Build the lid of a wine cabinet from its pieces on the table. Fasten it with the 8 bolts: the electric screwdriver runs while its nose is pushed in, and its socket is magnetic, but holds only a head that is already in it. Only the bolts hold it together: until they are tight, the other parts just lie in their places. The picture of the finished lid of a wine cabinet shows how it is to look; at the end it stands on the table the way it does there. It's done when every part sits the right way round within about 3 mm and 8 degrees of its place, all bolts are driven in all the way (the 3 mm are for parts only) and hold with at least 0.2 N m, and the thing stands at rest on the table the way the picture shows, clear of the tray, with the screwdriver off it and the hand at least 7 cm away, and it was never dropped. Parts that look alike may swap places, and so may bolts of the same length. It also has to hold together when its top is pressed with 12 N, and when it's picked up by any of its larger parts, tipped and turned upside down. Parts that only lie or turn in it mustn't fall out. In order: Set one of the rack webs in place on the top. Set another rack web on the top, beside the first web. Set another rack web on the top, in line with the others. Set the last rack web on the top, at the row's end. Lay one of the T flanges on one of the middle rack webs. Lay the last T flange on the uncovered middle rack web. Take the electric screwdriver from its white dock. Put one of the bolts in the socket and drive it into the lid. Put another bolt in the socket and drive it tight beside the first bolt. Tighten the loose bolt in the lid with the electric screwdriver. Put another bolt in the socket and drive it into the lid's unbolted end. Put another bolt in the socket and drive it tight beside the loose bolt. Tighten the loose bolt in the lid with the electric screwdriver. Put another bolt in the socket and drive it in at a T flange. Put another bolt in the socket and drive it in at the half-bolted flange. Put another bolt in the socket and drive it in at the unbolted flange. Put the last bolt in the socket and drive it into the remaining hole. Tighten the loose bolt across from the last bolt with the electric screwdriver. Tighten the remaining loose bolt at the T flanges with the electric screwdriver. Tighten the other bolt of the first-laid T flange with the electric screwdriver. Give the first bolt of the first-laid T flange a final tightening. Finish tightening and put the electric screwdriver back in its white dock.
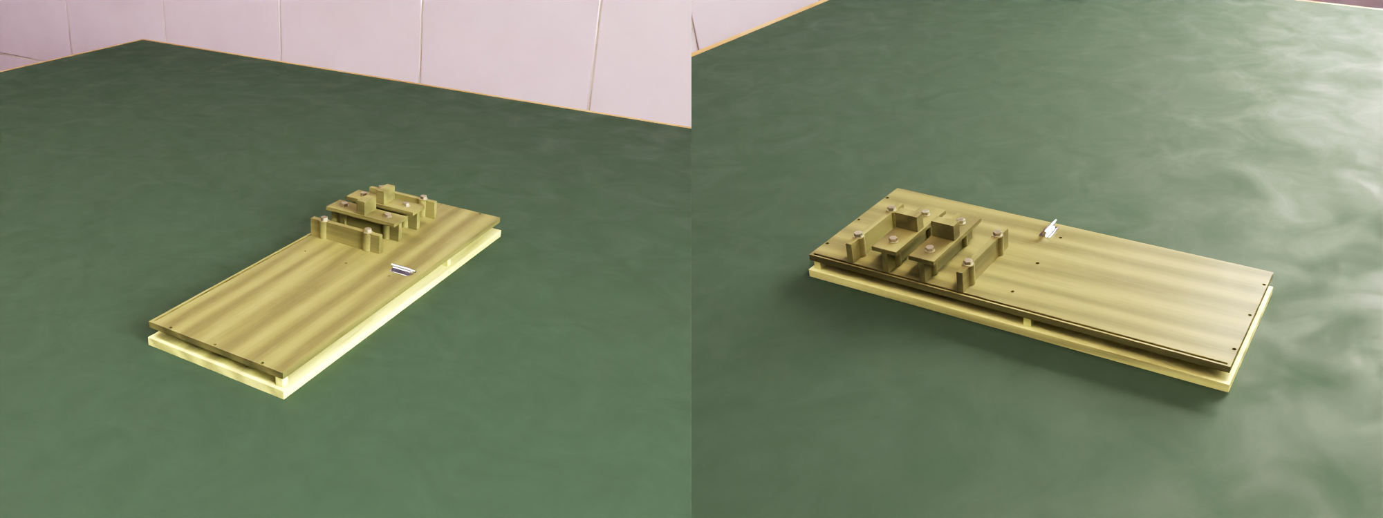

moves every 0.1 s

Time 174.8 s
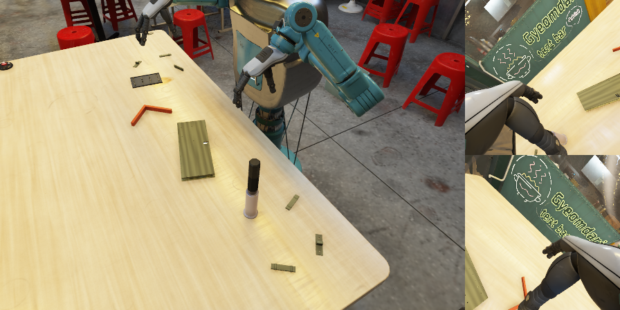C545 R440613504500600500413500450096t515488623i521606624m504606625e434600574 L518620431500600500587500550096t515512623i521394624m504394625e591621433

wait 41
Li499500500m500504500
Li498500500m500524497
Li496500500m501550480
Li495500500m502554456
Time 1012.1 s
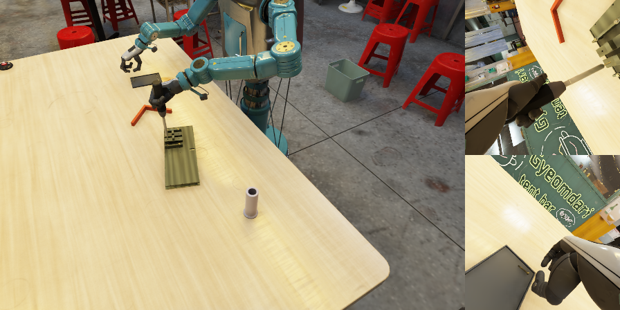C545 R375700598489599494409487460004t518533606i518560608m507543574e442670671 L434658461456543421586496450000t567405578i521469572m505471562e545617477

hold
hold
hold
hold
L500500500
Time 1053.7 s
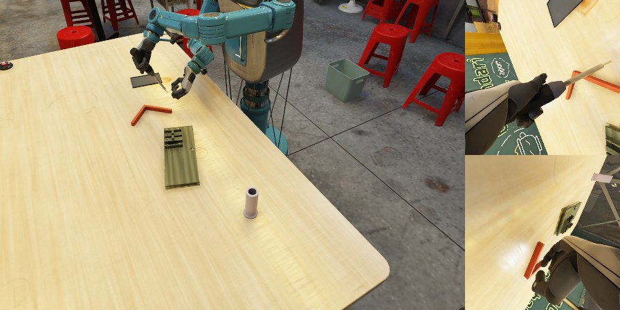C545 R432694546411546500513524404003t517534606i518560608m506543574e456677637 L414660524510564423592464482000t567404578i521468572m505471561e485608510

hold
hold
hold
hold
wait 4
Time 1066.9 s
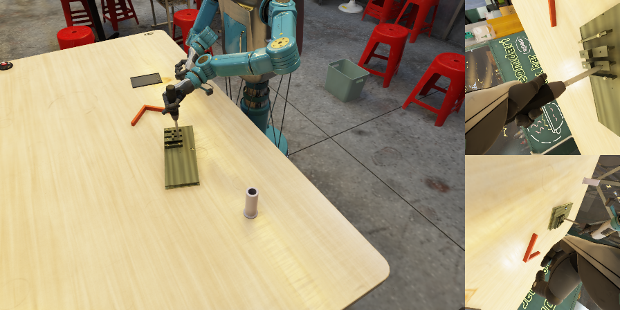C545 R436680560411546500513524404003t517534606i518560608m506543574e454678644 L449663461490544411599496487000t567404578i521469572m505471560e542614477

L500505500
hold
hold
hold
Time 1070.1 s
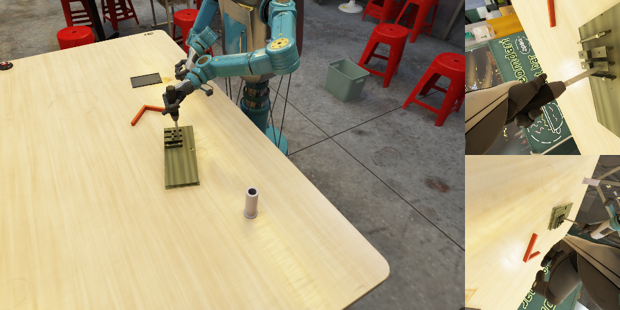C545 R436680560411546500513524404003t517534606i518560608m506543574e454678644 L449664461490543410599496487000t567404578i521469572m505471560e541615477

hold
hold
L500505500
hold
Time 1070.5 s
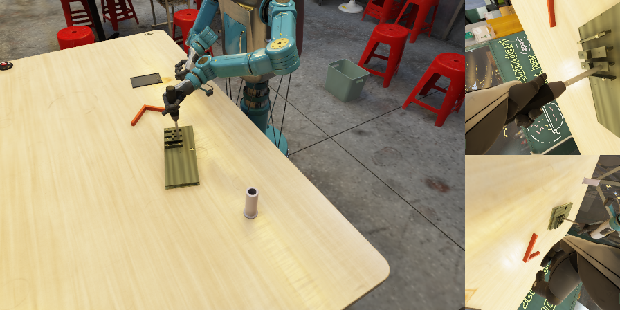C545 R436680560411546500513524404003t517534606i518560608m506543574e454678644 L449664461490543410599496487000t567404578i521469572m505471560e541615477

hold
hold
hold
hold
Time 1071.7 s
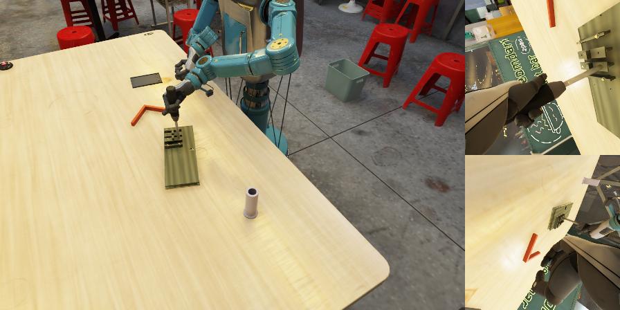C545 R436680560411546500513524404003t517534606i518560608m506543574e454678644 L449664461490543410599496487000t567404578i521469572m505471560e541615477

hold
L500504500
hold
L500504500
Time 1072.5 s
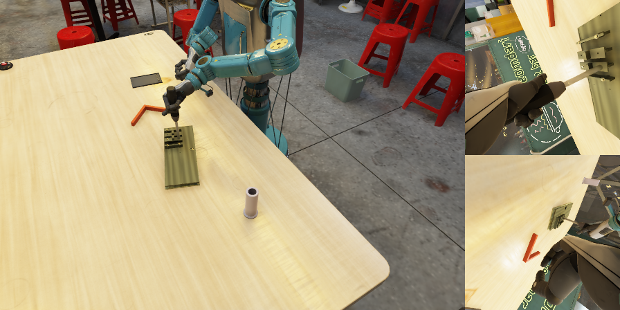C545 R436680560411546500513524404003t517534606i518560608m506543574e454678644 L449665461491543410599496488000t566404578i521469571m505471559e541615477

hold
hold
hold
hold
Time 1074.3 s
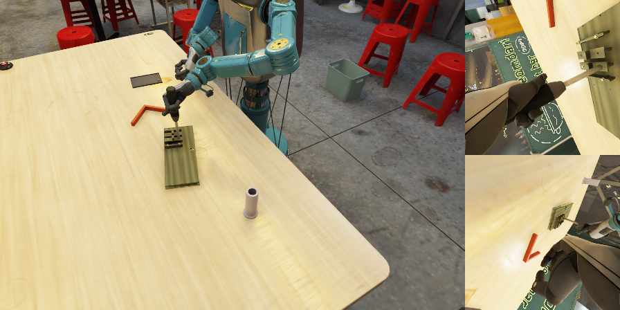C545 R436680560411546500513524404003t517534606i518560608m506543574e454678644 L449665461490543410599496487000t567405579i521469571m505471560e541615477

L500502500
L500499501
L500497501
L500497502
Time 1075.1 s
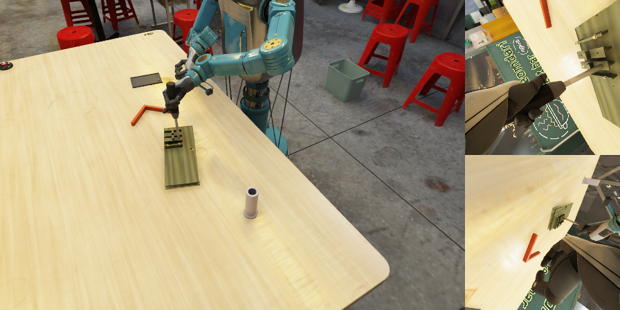C545 R436680560411546500513524404003t517534606i518560608m506543574e454677644 L449662467491530405599491488000t567405578i521469572m505471560e535615478

L495499525483500497500
L495499525483500497500e468507509
L496500525483500497500
L496500524484500498500
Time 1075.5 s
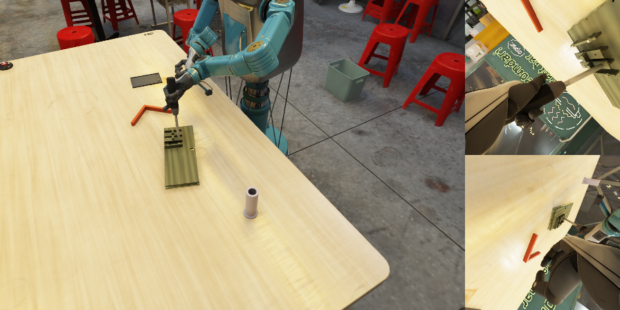C545 R436680560411546500513524404003t517534606i518560608m506543574e454678644 L447661477491506401598484490000t567405578i521469572m505471560e523619481

L497499519488500498500
L497498513492500498500
L498497508495500499500
L499495505
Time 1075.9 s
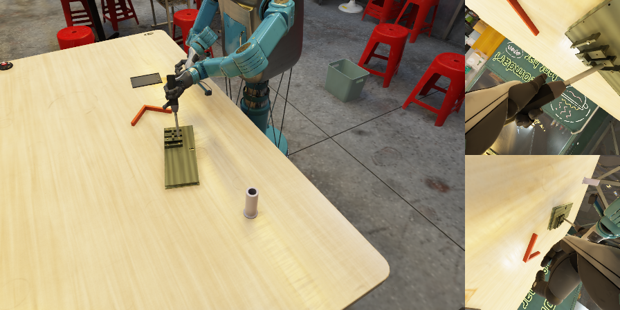C545 R436680560411546500513524404003t517534606i518560608m506543574e454678644 L446660483491492401598481493000t567405578i521468572m505471560e516622484

L500492504
L500489505
L500491504
hold
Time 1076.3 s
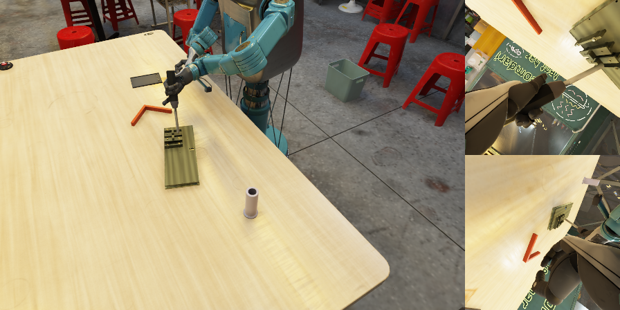C545 R436680560411546500513524404003t517534606i518560608m506543574e454678644 L446656485491491401598481493000t567405578i521468572m505471560e516620484

hold
hold
hold
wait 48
Re490495498
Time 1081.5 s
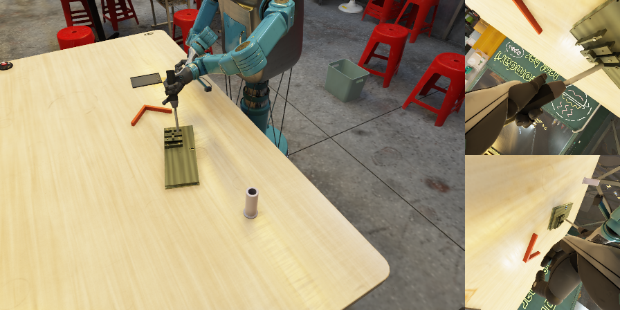C545 R436680560411546500513524404003t517534606i518560608m506543574e454678644 L446656485491491401598481493000t567405578i521468572m505471560e516620484

Re476487496
Re468480495
Re467476493
Re469474492
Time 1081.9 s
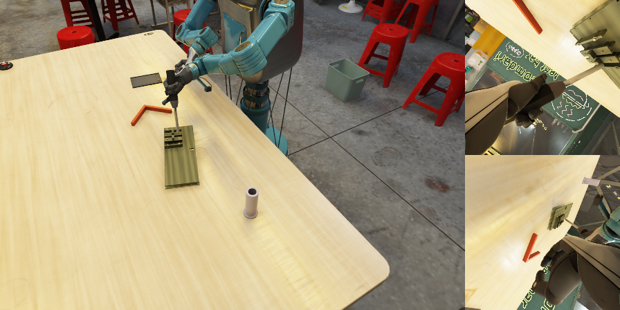C545 R436680560411546500513524404003t517534606i518560608m506543574e442670642 L446656485491491401598481493000t567405578i521468572m505471560e516620484

Re471473491
Re474472490
Re478474490
Le498497501
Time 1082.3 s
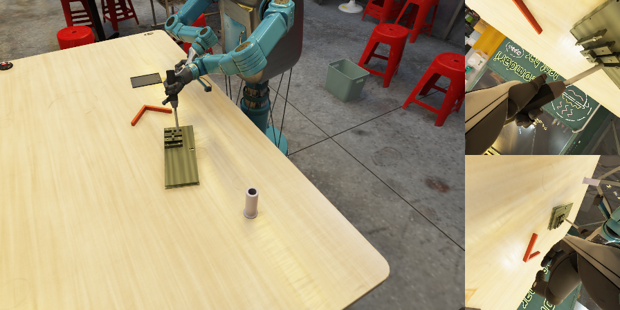C545 R436680560411546500513524404003t517534606i518560608m506543574e431659638 L446656485491491401598481493000t567405578i521468572m505471560e516621484

hold
hold
hold
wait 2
R500500501
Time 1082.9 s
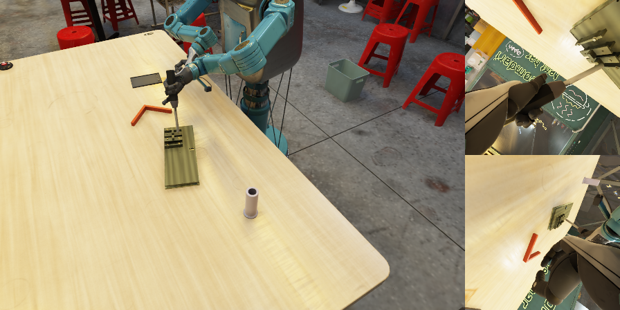C545 R436680560411546500513524404003t517534606i518560608m506543574e431658638 L446656485491491401598481493000t567405578i521468572m505471560e515620484

R496501504502497498500
R492503509505492495500
R488504513506489493500 L500499500
R487505515507487491500
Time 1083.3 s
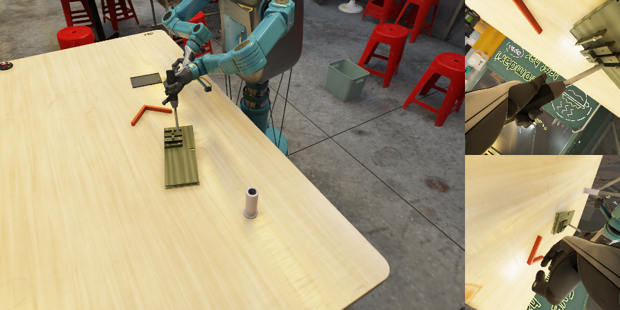C545 R433681564415553493526530408003t517534606i518560608m506543574e427656645 L446656485491491401598481493000t567405578i521468572m505471560e515620484

R487505515508486491500e482478533
R487503514508486491500
R488503513508486490500
R488503512508486490500
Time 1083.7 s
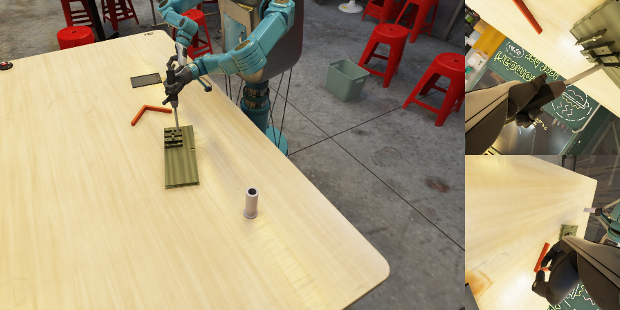C545 R428683569426565484548535419003t517534606i518560608m506543574e420647657 L446656485491491401598481493000t567405578i521468572m505471560e515620484

R488503512508486490500
R488502513508486490500
R488502512508486490500
R489502511508486490500
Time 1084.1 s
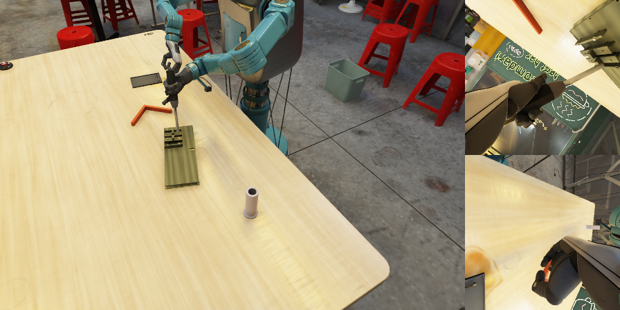C545 R424685574439576478568535435003t517534606i518560608m506543574e417638666 L446656485491491401598481493000t567405578i521468572m505471560e515620484

R489503510508486490500
R489503510508486490500
R488503511508486490500
R488503511508486490500
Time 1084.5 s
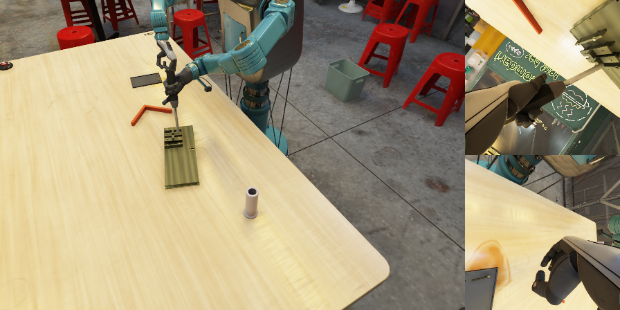C545 R419687578455586477583531454003t517534606i518560608m506543574e415632668 L446656485491491401598481493000t567405578i521468572m505471560e515620484

R489504511508486490500
R490503510508486491500
R490504509508486491500
R491504508508486490500
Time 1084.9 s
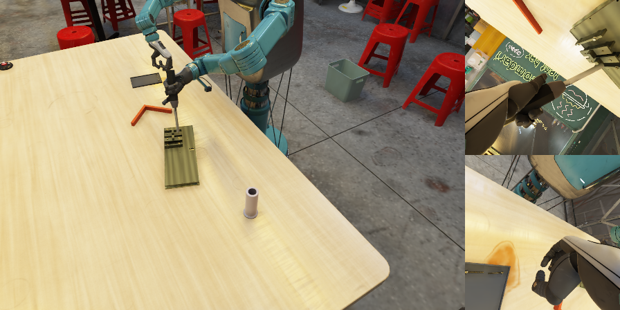C545 R416688582472594479594523476003t517534606i518560608m506543574e414631665 L446656485491491401598481493000t567405578i521468572m505471560e515620484

R491505507508485490500
R491506507508485491500
R491506507508486491500
R491507507508486491500
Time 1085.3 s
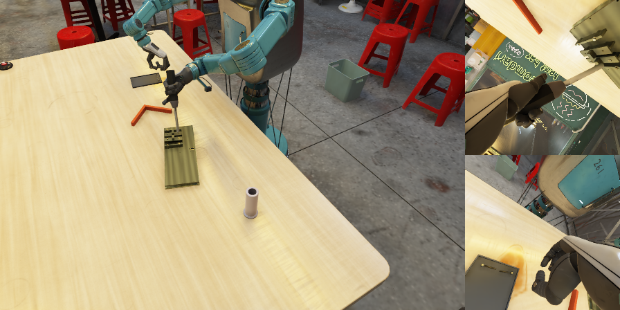C545 R412691585490598486599510498003t517534606i518560608m506543574e414632656 L446656485491492401598481493000t567405578i521468572m505471560e515620484

R491508506508486491500
R492510505508486491500
R494511504508486491500
R495513504508486492500
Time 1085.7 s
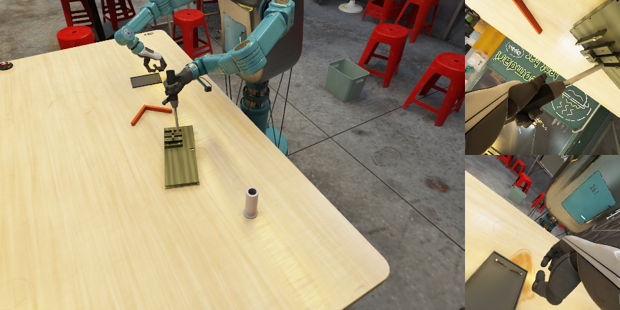C545 R410695588506600496598495519003t517534606i518560608m506543574e416633642 L446656485491492401598481493000t567405578i521468572m505471560e515620484

R496514502507489494500
R498515501505492495500
R499511501
R500505500501498500500
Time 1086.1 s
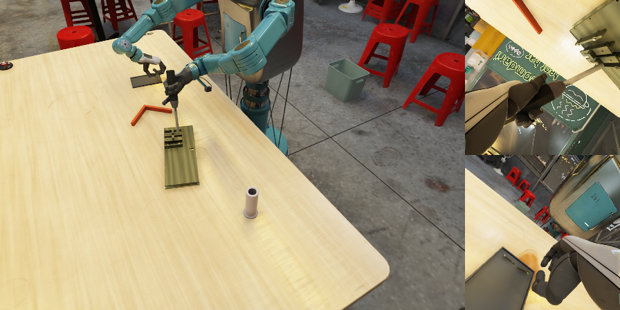C545 R409700589512599503595488528003t517534606i518560608m506543574e420636630 L446656484491492401598481493000t567405578i521468572m505471560e515620484

hold
hold
hold
hold
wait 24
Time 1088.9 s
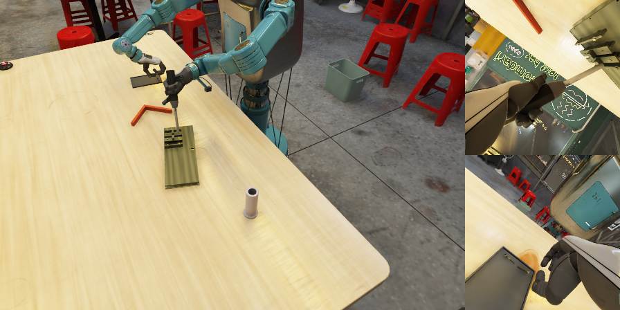C545 R409700588511599503595488528003t517534606i518560608m506543574e420636630 L446656485491491401598481493000t567405578i521468572m505471560e515620484

R499501501
R498504506
R497509511
R498514511
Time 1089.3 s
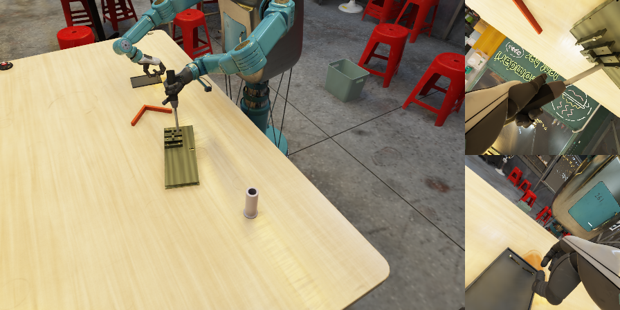C545 R408703591511599503595488529003t517534606i518560608m506543574e420636631 L446656485491491401598481493000t567405578i521468572m505471560e515620484

R499516509501499499500
R499514504
R500511501500500500500
R501507500
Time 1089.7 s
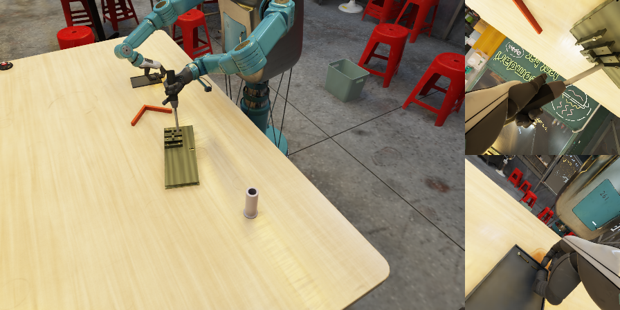C545 R408708593512599504595487529003t517534606i518560608m506543574e422639630 L446656484491492401598481493000t567405578i521468572m505471560e515620484

hold
hold
hold
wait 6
R498501500
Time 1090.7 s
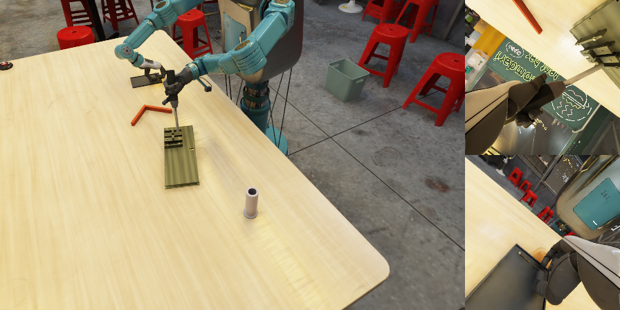C545 R408708593512599504595488529003t517534606i518560608m506543574e422640630 L446656485491491401598481493000t567405578i521468572m505471560e515620484

R497501499
R496501499
R496501499t500501501i500498500
R497500499t500504501i500495500
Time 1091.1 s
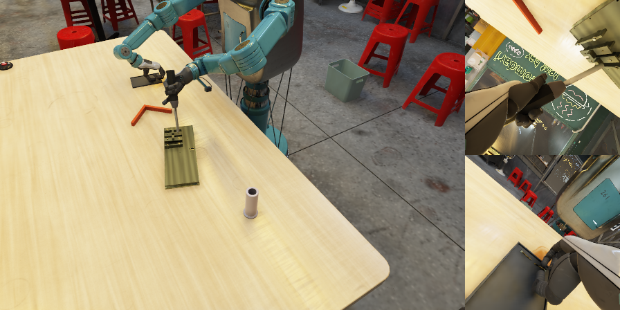C545 R407709592512599504595488529002t517534606i518560608m506543574e423639626 L446656484491491401598481493000t567405578i521468572m505471560e515620484

R498500499t500504500i500495500
Ri500495500
Rt500502500i501495500
Ri501495499
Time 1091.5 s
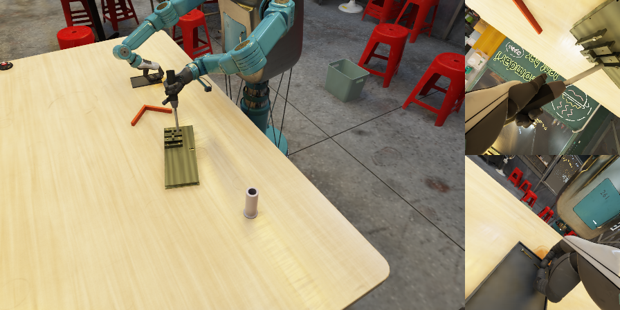C545 R406709592512599504595488529000t517538606i519554609m506543574e424639625 L446656485491491401598481493000t567405578i521468572m505471560e515620484

Rt500502500
Rt500504500
Rt500500499
Rt500502498i500497498m500501499
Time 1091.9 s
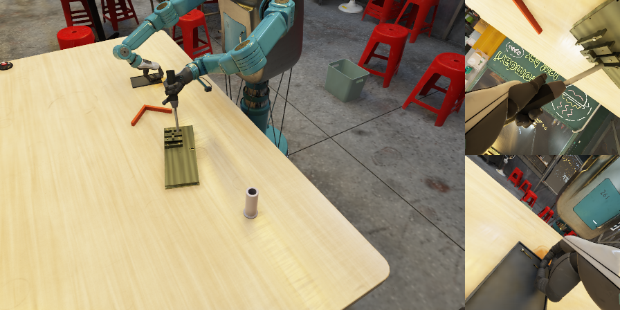C545 R406709592512599504595488529000t517539607i519552608m506543574e424639625 L446656485491491401598481493000t567405578i521468572m505471560e515620484

Rt501503497i501495497m501500497
hold
Rt501504498m500500497e505511500
Rm500500497
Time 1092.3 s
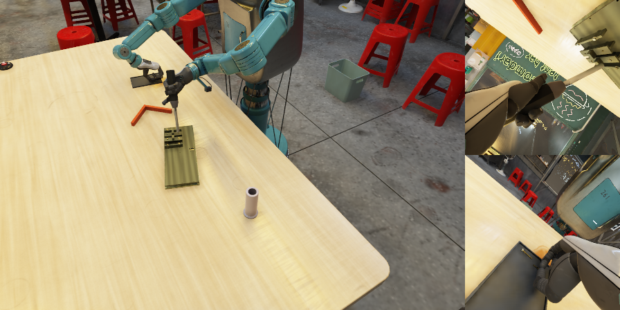C545 R406709592512599504595488529000t518539606i520551608m507543571e424640625 L446656485491491401598481493000t567405578i521468572m505471560e515620484

Rm500500497
Rm500500497
Rm500500497
Rm500500497
Rm500500497
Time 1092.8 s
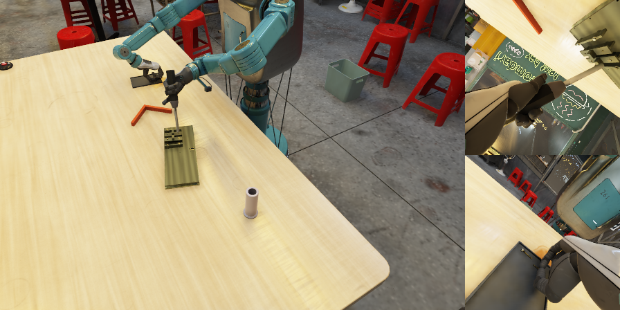C545 R406709592512599504595488529000t518539606i520551608m507543566e425642625 L446656484491491401598481493000t567405578i521468572m505471560e515620484

hold
R500499500m500501498
R500497500
R500495500m500501499
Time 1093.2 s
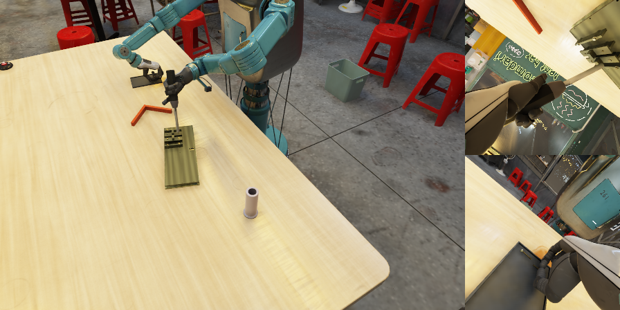C545 R406708592512599504595488529000t518539606i520552608m506544563e425642625 L446656484491491401598481493000t567405578i521468572m505471560e515620484

R500493500m500501499
R500490500
R500489500
R500492500
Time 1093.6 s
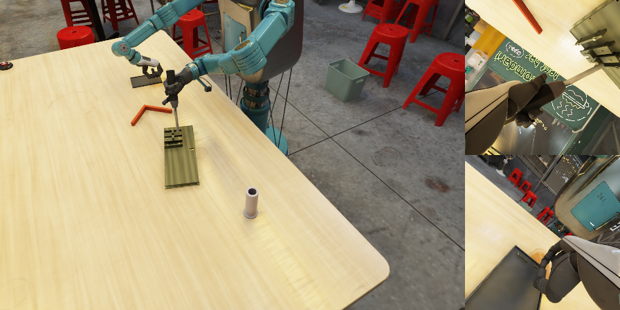C545 R406704592512599504595488529000t518539606i520552608m506545563e423641628 L446656485491491401598481493000t567405578i521468572m505471560e515620484

hold
hold
hold
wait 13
Ri500495497
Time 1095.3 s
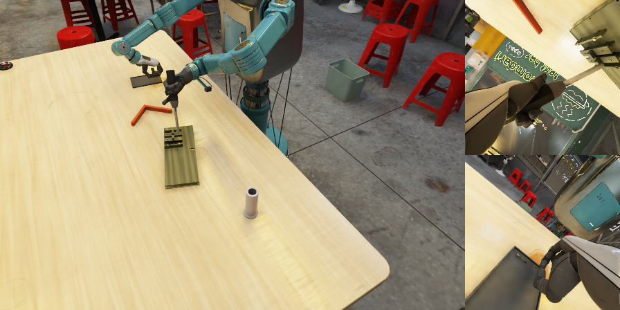C545 R406704592512599504595488529000t518539606i520552608m506545563e423641628 L446656484491491401598481493000t567405578i521468572m505471560e515620484

hold
hold
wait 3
Rt500503499
hold
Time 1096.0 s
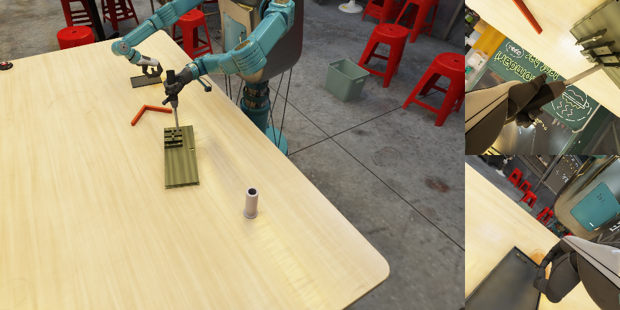C545 R406704592512599504595488529000t518539606i519551608m506545562e423641628 L446656485491491401598481493000t567405578i521468572m505471560e515620484

hold
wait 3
R500498500 L500498500
R500492500497501501500e492496515 L500493500
R501486500494501502500 L500487499502500500500
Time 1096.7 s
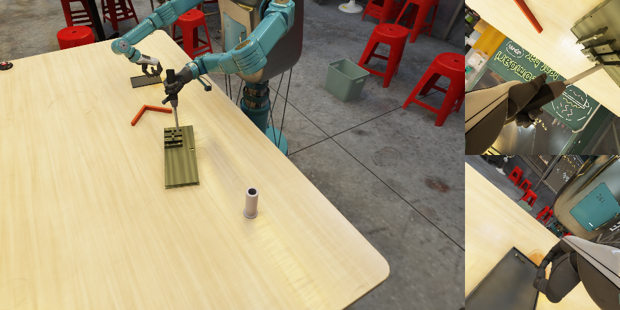C545 R406702592511599501595490529000t518539606i519551608m506545562e422641630 L446655484491492401598481493000t567405578i521468572m505471560e515619484

R503485499491502502500i501495496 L500480497505499501500
R504487496488503502500 L500476496510498502500
R505490494487504502500e494501530 L497478500513498503500
R505493493486504502500 L495482506515498503500
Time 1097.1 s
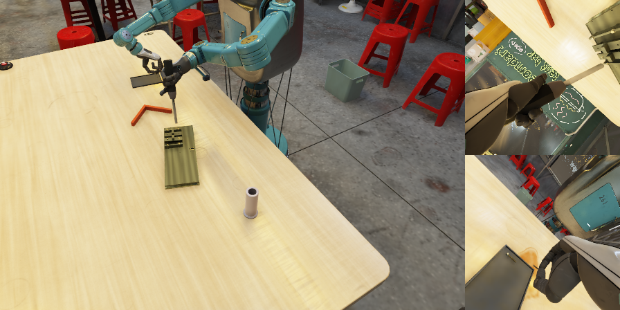C545 R408697589507599484597498526000t518539606i519551608m506545562e418641643 L445647484493505400599485493000t567405578i521468572m505471560e519615482

R506496492486504503500 L493486512515497503500
R507498491487504503500 L493490514515497503500
R507500490487504502500 L493494517515498503500e490495504
R507501489487504502500 L492496519516498503500
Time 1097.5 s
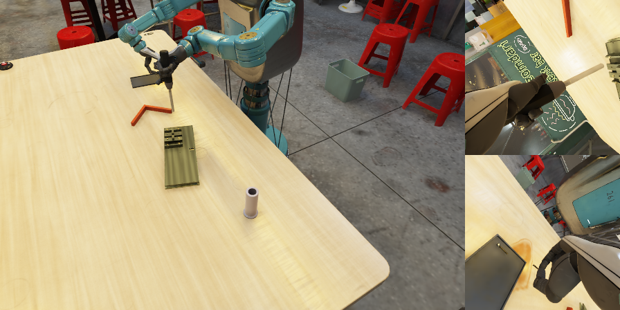C545 R410696584502594466598506520000t518539606i519551608m506545562e418644653 L442644490496526404599491493000t567405578i521468572m505471560e516612483

R507502489487503503500 L492498521516497503500
R508502490486503503500 L491501522516497503500
R508504489486504503500 L491504522515498503500
R508504487487504503500 L491507522515498503500
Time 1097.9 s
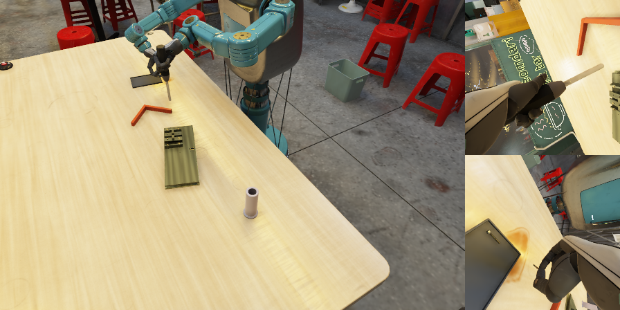C545 R413697579495586449598513513000t518539606i519551608m506545562e420648660 L438646499498546411600496496000t567405578i521468572m505471560e511614486

R508504486487503503500 L492509523515498503500
R509504486486503503500 L493511524516498503500
R510505487486504503500 L493513524516498503500
R510506487487504503500 L492515523516497503500e491510508
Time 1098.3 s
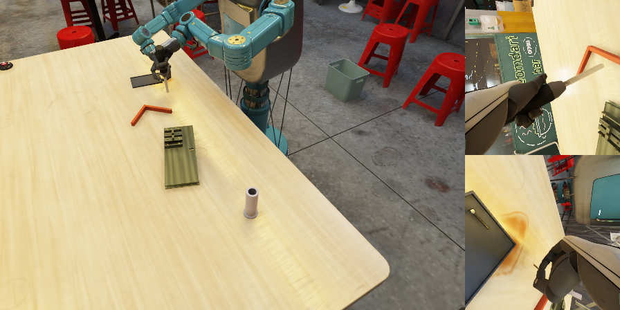C545 R417699573489574434598519505000t518539606i519551608m506545562e424653665 L435652510499565424600501499000t567404578i521468572m505471560e506618489

R510506485487504502500 L492517523515497503500
R510505484487503503500 L493519523515498503500
R511506483487503503500 L495521520515498503500
R511506481487504503500 L495521517513498503500
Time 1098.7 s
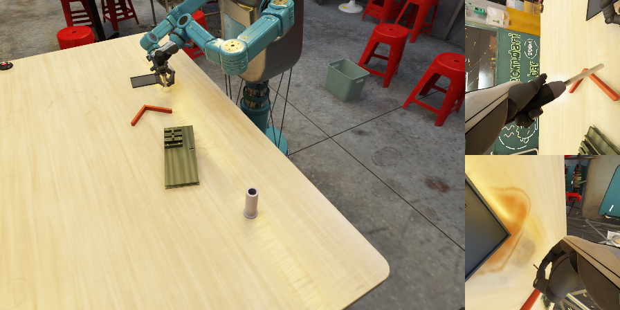C545 R421701565483560422597523496000t518538607i519551607m506545562e429658667 L432661519498579438600505503000t567404578i521468572m505471560e503624492

R511505481487504503500 L497520513511499502500
R510504484488503503500 L499519510509499502500
R508503488491502502500 L500516507506499501500
R506502491494502501500t500504498i500498500m500500501 L499512506
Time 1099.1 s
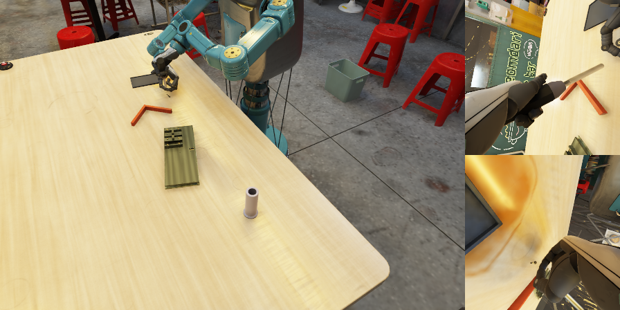C545 R424702559477547415596525488000t518539606i520550606m506545562e434664667 L432669523498585447600506505000t567404578i521468572m505471560e504630493

Rt500504498i500497499 L498510507e497503503
R501500499499500500500t501504498 L499509507
Rt501504498i501497498 L499506505
L500504503
